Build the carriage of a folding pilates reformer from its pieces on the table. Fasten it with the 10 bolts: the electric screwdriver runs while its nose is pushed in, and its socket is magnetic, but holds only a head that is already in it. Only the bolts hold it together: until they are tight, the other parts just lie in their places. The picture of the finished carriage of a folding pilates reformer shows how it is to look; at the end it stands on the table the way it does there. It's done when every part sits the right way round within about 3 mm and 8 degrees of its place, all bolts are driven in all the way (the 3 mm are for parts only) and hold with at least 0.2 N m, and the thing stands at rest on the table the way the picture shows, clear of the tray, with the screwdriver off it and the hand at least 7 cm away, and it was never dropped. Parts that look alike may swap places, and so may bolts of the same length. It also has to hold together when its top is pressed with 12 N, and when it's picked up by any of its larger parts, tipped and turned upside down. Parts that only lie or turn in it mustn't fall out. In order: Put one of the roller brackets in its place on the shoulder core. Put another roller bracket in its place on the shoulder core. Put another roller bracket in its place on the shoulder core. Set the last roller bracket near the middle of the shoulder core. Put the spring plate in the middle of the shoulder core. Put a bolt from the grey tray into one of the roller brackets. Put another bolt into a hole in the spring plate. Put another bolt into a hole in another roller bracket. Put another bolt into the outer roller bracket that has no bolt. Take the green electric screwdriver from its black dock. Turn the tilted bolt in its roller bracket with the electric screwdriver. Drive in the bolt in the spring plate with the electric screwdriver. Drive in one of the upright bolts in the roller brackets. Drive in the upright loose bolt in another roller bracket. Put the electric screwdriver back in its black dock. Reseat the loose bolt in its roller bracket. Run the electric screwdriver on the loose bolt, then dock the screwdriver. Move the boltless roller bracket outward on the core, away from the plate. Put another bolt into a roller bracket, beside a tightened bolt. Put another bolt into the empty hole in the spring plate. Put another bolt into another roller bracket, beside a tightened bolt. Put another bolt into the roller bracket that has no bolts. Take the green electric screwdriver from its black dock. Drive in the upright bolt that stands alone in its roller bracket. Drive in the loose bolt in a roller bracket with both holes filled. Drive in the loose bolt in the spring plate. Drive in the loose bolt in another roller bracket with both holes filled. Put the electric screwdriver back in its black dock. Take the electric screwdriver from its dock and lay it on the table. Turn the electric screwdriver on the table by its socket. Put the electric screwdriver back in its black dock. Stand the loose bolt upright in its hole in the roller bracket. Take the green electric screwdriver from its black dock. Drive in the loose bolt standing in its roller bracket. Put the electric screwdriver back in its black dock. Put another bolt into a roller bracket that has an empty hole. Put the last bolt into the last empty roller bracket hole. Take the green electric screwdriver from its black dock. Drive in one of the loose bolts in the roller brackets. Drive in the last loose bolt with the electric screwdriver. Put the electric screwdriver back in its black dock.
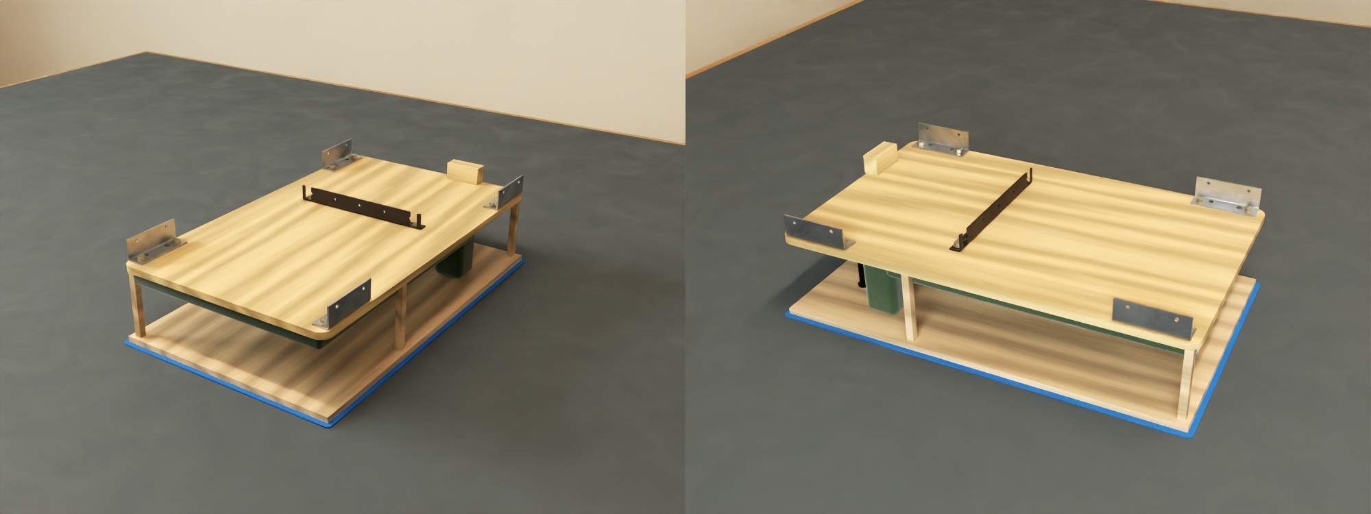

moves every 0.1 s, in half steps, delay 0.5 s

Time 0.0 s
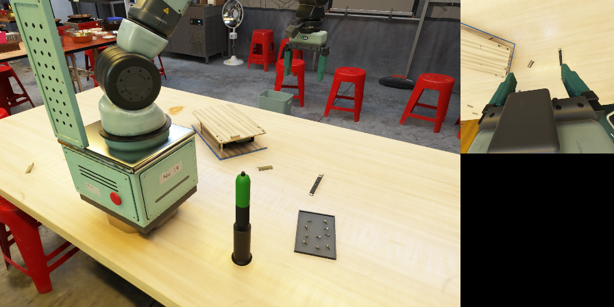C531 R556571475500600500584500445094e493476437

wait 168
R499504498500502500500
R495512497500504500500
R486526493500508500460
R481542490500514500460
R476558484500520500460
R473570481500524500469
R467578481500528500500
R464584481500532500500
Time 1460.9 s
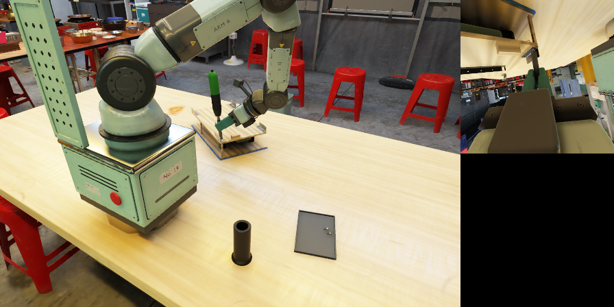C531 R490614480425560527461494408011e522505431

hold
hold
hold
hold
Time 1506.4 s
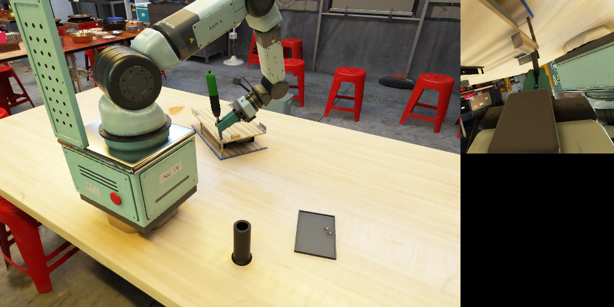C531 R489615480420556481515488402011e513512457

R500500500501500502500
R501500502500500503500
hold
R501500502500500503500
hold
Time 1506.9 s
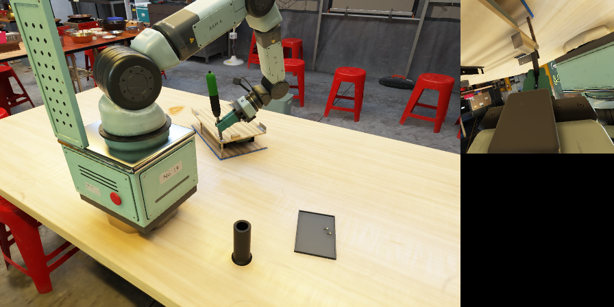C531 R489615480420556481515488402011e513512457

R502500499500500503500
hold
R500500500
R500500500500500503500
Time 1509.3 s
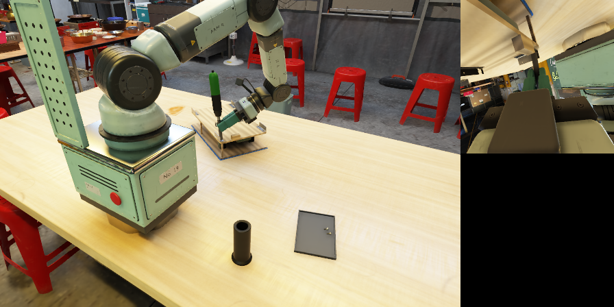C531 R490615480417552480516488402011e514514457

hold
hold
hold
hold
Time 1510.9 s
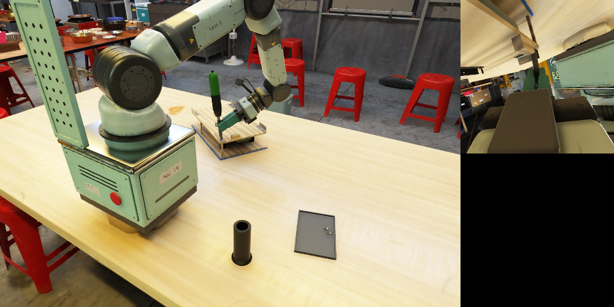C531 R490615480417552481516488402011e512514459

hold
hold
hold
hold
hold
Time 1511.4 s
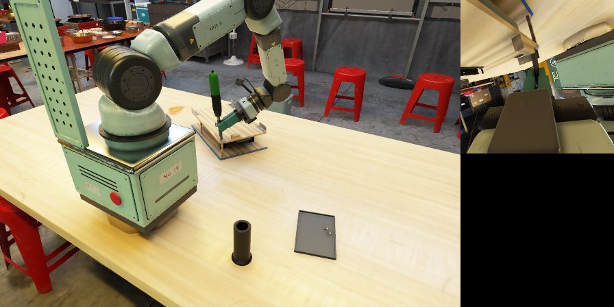C531 R490615480417552481515488402011e512514459

hold
R499500498
hold
hold
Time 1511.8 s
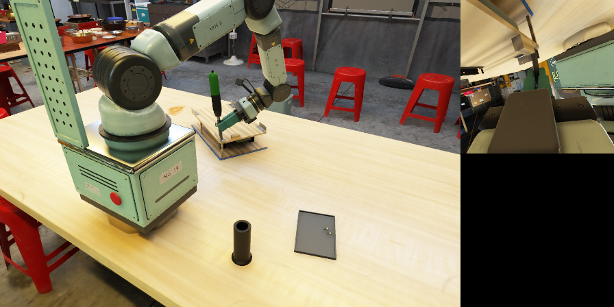C531 R490615480417552481515488402011e512514459

hold
hold
R499502498
hold
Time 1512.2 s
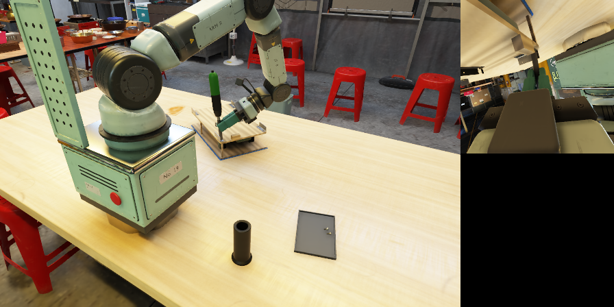C531 R490615480417552481515488402011e512514459

R500500500
hold
hold
hold
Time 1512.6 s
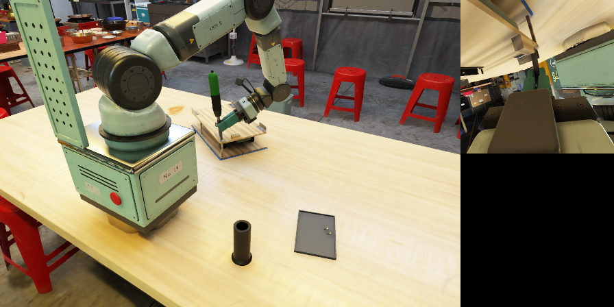C531 R490615480417552481515488402011e512514459

hold
hold
hold
hold
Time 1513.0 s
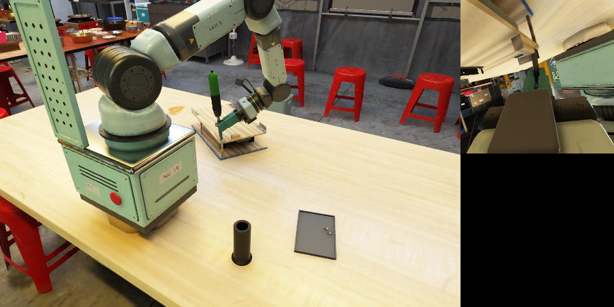C531 R490615480417552481516488402011e512514459

hold
Re494500508
hold
hold
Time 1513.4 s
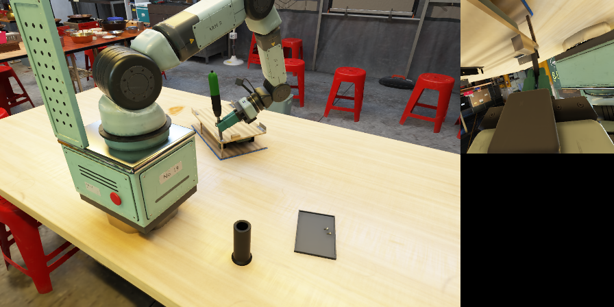C531 R490615480417552480516488402011e512514459

hold
hold
hold
hold
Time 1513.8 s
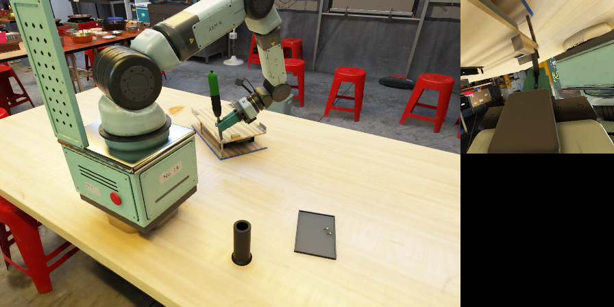C531 R490615480417552481515488402011e511514460

hold
hold
hold
hold
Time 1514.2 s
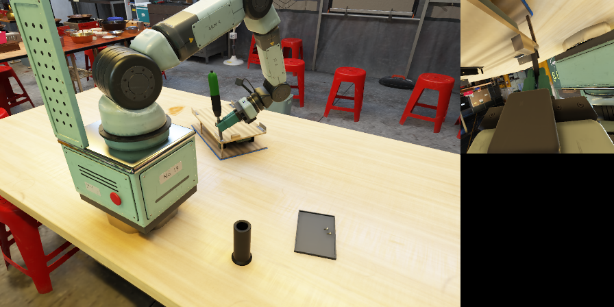C531 R490615480417552480516488402011e511514460

hold
hold
hold
hold
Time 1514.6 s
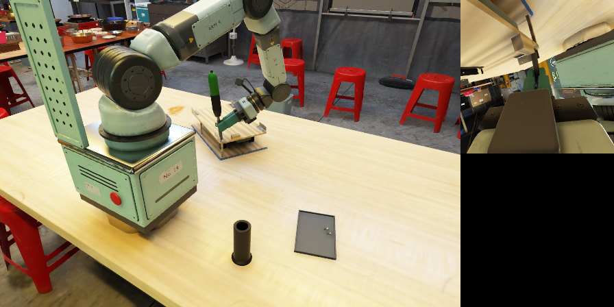C531 R490615480417552480516488402011e511514460

hold
hold
hold
hold
hold
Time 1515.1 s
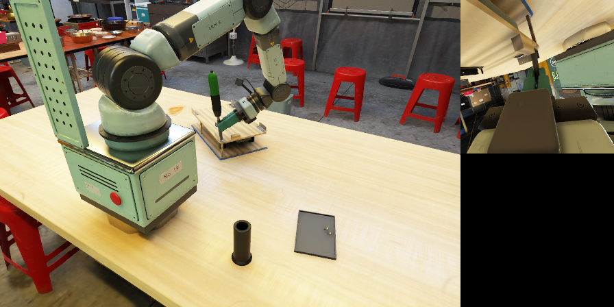C531 R490615480417552481515488402011e511514460

hold
hold
hold
hold
hold
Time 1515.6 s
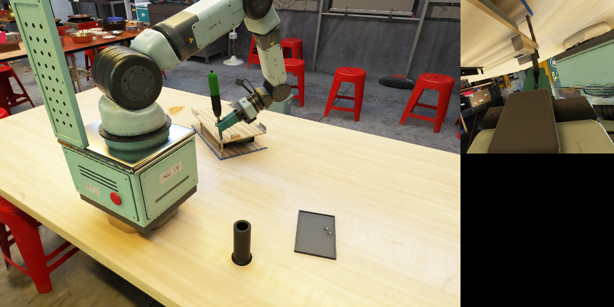C531 R490615480417552480516488402011e511514460

hold
hold
hold
hold
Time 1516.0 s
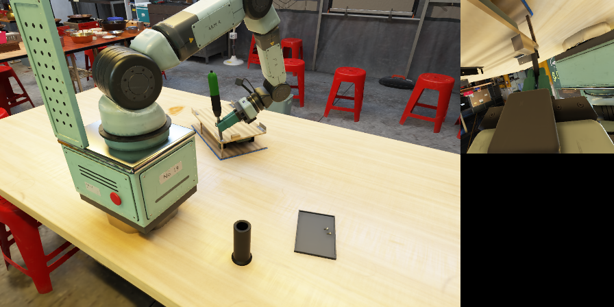C531 R490615480417552480516488402011e511514460

hold
hold
hold
hold
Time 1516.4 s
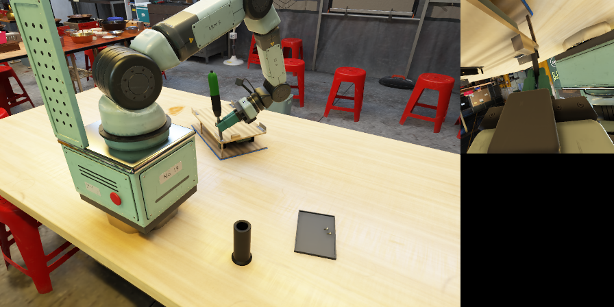C531 R490615480417552480516488402011e511514460

hold
hold
hold
hold
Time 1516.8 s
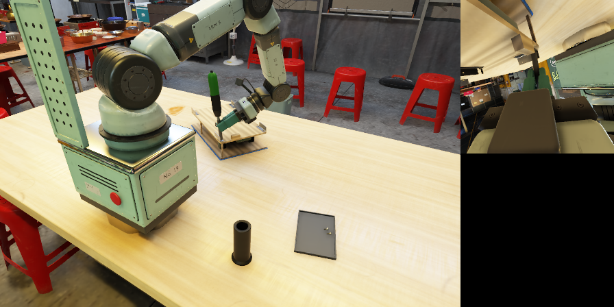C531 R490615480417552480516488402011e511514460

hold
hold
hold
hold
hold
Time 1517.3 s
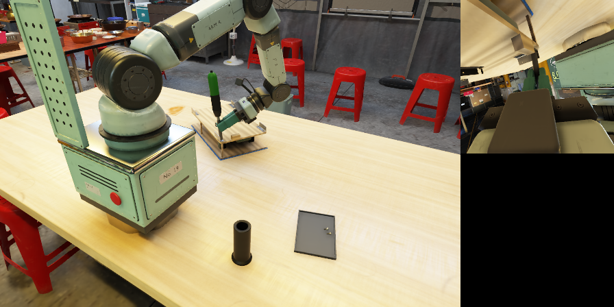C531 R490615480417552481515488402011e511514460

hold
hold
hold
hold
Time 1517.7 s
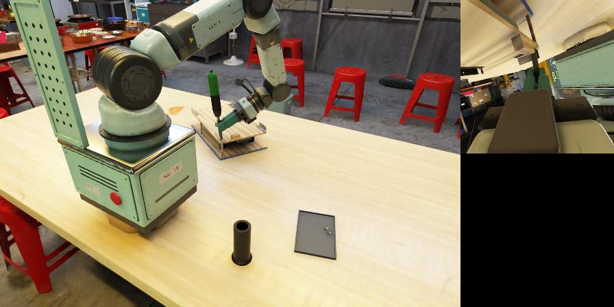C531 R490615480417552481515488402011e511514460

hold
hold
hold
hold
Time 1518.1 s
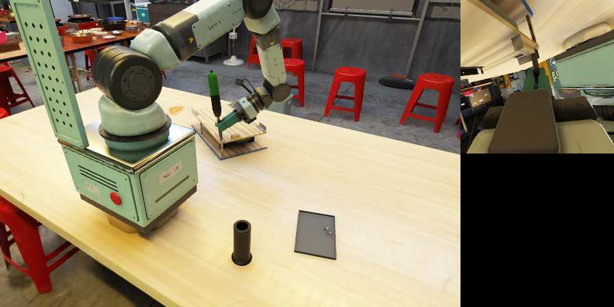C531 R490615480417552481515488402011e511514460

hold
hold
hold
hold
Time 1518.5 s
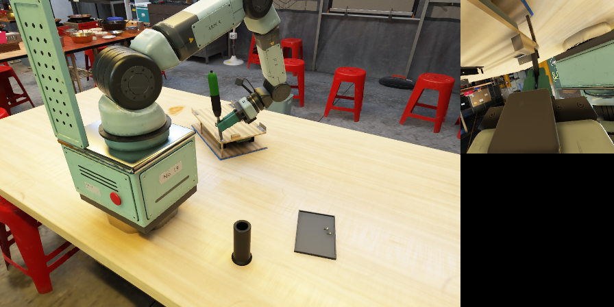C531 R490615480417552480516488402011e511514460

hold
hold
hold
hold
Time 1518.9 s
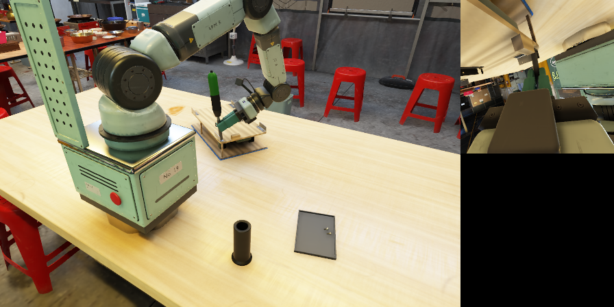C531 R490615480417552481516488402011e511514460

hold
hold
hold
hold
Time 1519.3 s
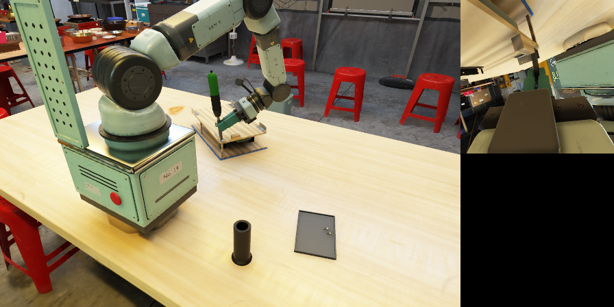C531 R490615480417552481516488402011e511514460

hold
R500502500
R502502499501500502500
R502502499500500503500
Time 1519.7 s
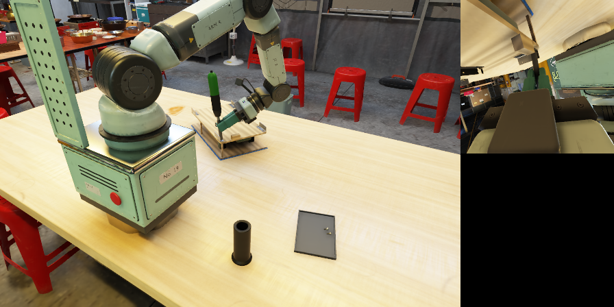C531 R490615480417552480516488402011e511514460

hold
R501500502498500501500
hold
hold
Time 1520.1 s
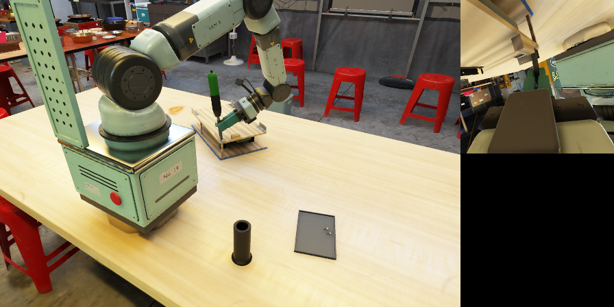C531 R490615480417552481516488402011e512514460

R502502499500500503500
hold
R500500500500500500500
hold
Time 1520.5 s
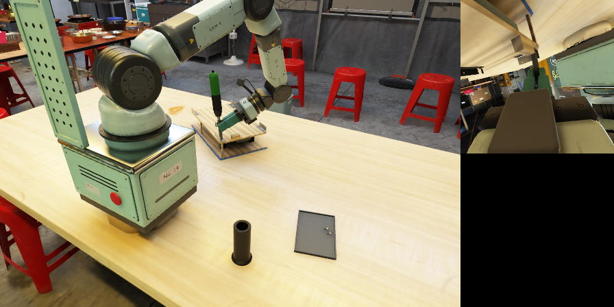C531 R490615480416550481515488402011e512515460

hold
R500502500
hold
hold
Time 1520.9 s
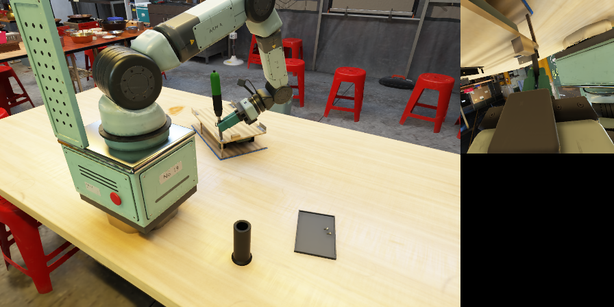C531 R490615480415549481515488402011e513515460

hold
hold
hold
hold
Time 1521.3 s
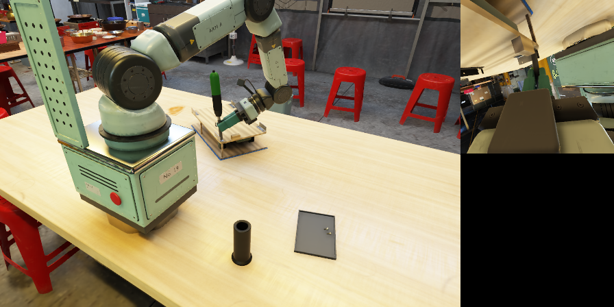C531 R490615480415549481515488402011e512515460

hold
hold
hold
hold
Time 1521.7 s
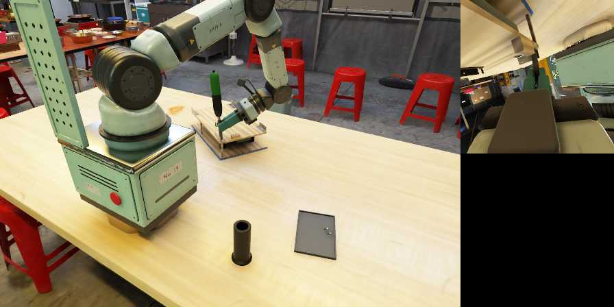C531 R490615480415549481515488402011e512515460

hold
hold
hold
hold
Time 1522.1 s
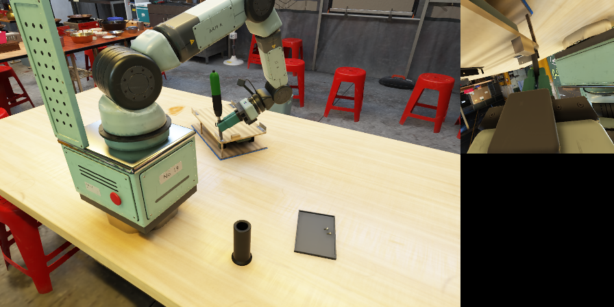C531 R490615480415549481515488402011e512515460

hold
hold
hold
hold
hold
